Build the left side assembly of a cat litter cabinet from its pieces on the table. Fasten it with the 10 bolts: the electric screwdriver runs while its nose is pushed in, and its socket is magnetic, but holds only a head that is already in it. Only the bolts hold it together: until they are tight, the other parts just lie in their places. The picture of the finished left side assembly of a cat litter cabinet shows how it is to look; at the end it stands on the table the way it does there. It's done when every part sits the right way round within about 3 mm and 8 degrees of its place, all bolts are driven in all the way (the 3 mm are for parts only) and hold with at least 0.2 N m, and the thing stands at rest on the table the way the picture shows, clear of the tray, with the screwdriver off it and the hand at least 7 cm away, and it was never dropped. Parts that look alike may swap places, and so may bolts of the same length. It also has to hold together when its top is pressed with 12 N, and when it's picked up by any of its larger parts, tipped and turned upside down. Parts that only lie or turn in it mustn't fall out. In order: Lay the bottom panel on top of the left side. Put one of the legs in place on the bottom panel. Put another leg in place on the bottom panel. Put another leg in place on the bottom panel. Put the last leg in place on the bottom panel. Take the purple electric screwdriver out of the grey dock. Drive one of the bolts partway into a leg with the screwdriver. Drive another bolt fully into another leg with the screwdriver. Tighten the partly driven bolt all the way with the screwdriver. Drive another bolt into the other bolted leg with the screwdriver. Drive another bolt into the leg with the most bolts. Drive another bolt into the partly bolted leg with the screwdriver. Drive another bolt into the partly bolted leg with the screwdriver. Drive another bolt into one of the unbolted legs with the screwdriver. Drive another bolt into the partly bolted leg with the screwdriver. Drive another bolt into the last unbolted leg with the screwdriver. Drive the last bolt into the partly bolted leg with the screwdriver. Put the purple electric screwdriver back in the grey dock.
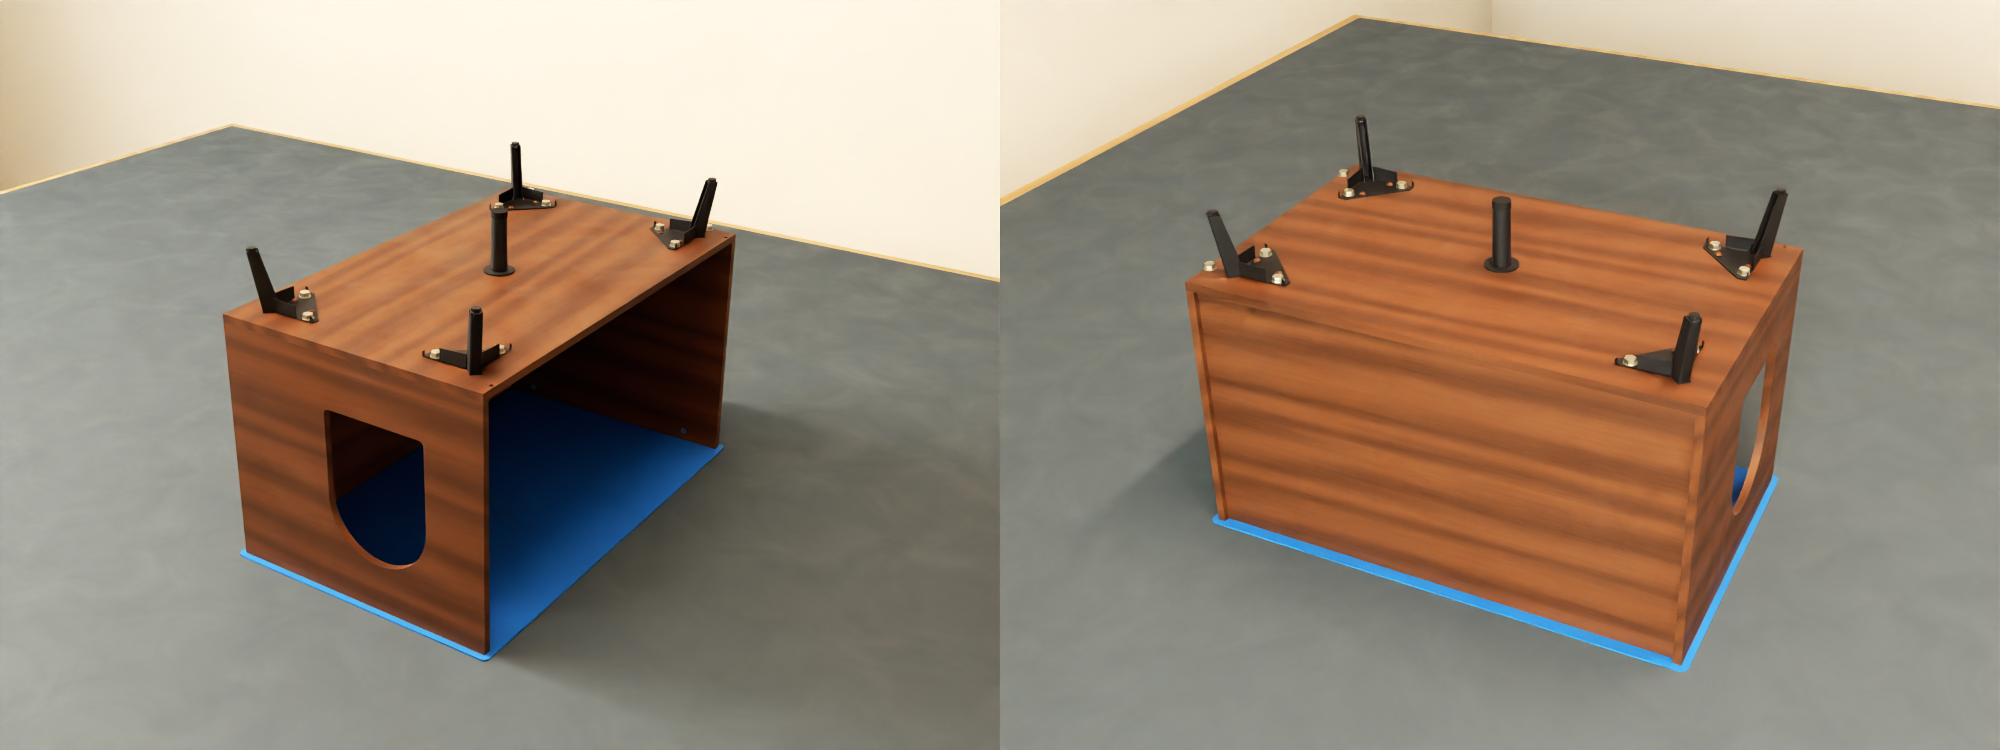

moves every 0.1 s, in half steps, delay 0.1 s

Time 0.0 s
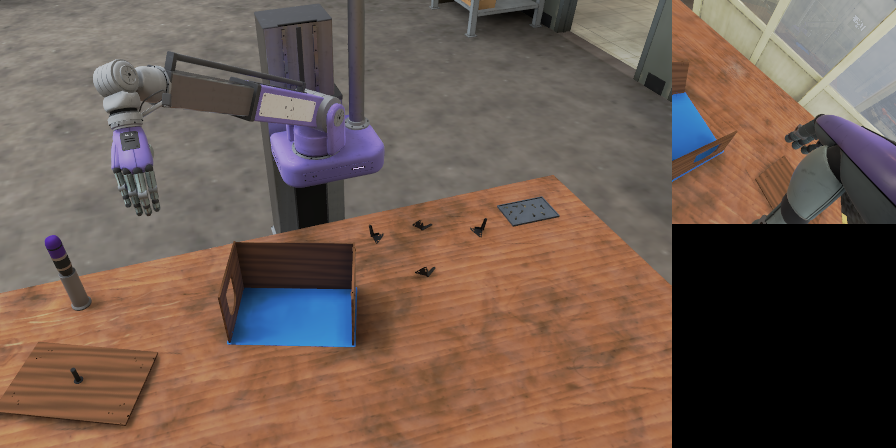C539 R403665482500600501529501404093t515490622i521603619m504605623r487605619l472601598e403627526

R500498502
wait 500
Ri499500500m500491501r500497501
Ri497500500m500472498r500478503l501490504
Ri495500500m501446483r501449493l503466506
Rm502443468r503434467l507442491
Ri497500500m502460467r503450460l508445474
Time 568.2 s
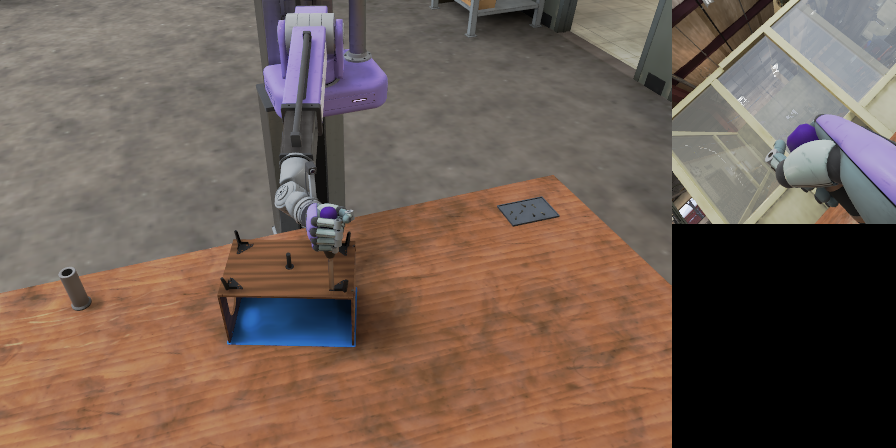C539 R508665450591489459458474413000t536565602i519531573m506529574r492526569l480527570e475675519

hold
hold
hold
Rm499500499l503500483
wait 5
Rm501500499
hold
hold
hold
R500498502i501500488
Rt499505497
hold
R500498502
R502498502
Rm500501499
hold
R498496502
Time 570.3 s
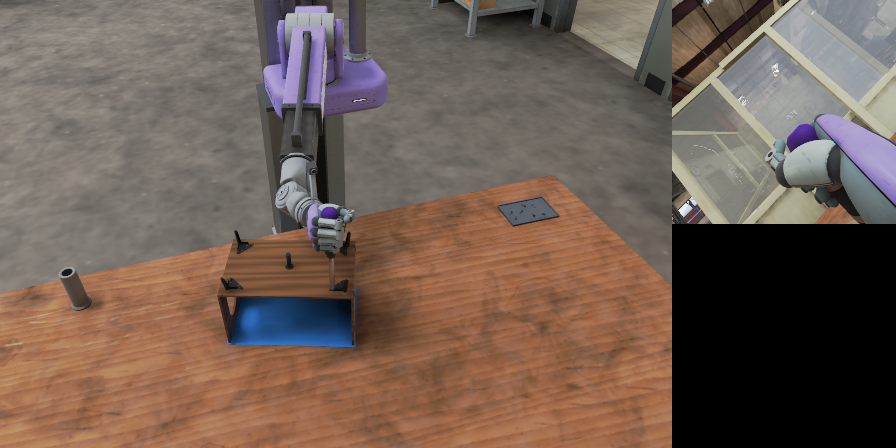C539 R508665450591490459458473413000t537565602i519532573m506529574r492526569l480527570e475675519

R496496502
Rt498505497i501499488
hold
hold
Rm499500498
hold
hold
Rt497505497m500499499r500503484
hold
hold
hold
hold
hold
Rm501500499
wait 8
Ri500499488m499500499
hold
hold
hold
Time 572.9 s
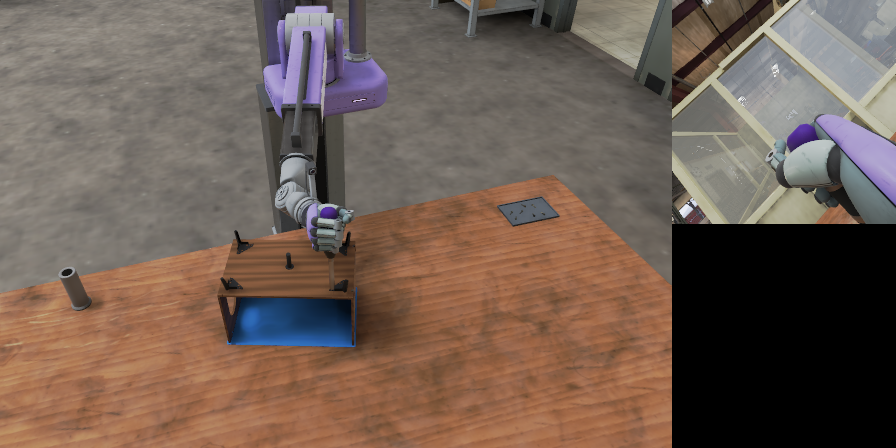C539 R508665450591489459458474413000t536565602i519532573m505529574r492526569l480527570e475675519

hold
R498498504
R500498504500500500500
R498500504498500500500m501501498
R498502504498500498500i501499488
R498506504
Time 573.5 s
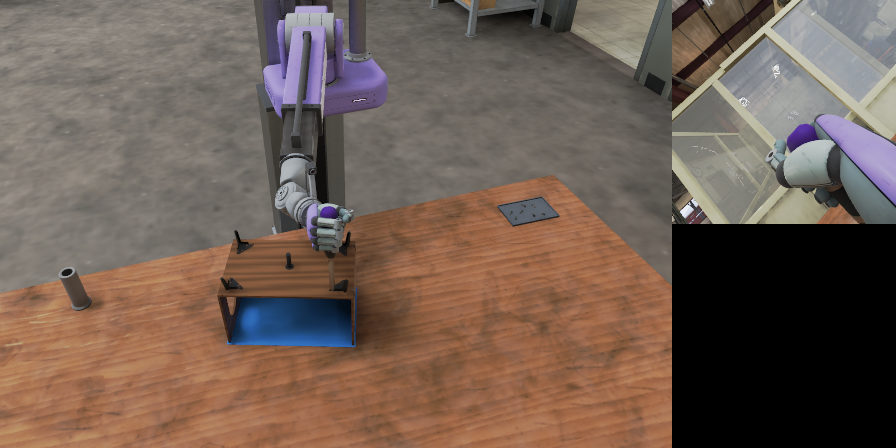C539 R508665451591488459458473414000t536565602i519532573m506529574r492526569l480527569e475676519

R500508502m500500499
R502508500
hold
hold
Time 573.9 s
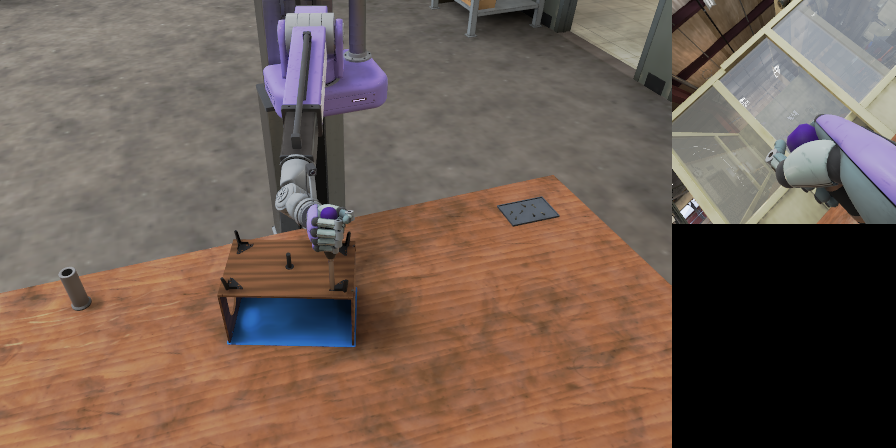C539 R508666451591489459458473414000t536565602i519532573m506529574r492526569l480527570e475677519

R498504500
hold
R498506500
Rm500499499
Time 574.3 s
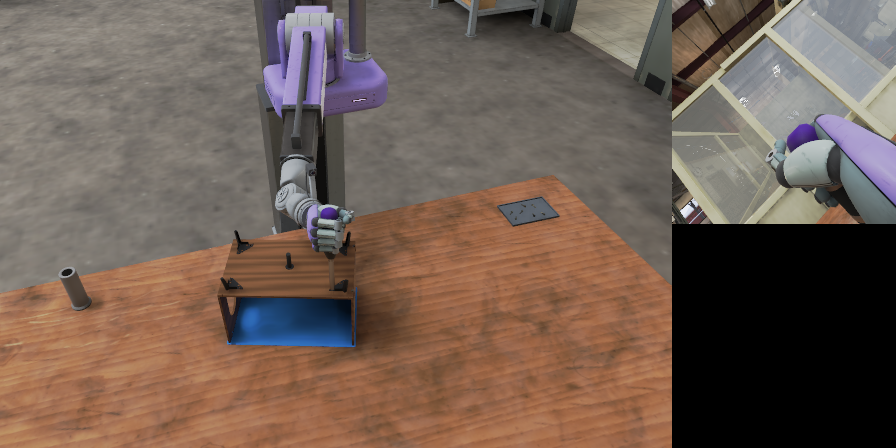C539 R508666451591489459458473414000t536565602i519532573m506529574r492526570l480527570e475677519

hold
hold
hold
hold
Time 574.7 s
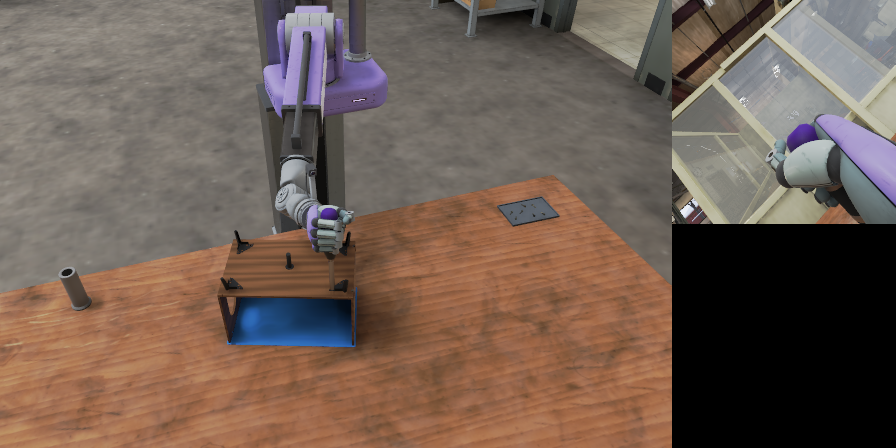C539 R508666451591489459458473414000t536565602i519532573m506529574r492526570l480527570e475677519

hold
hold
hold
Rt499505498i501498489r499503484
